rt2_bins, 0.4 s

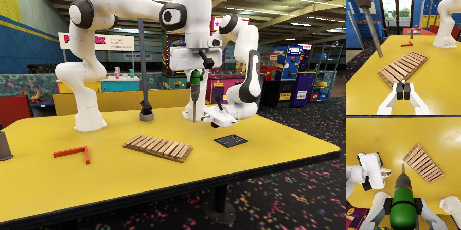R 537 114 339, -12 6 -99, 1 -100 -7, 36. L 461 206 134, 0 -99 -11, -100 0 0, 2. Camera 1155 -174 401, -91 29 -30, 30 95 1

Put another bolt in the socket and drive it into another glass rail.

0 85 174 155 117 110 128 255 128 128 128 128 128 128 255
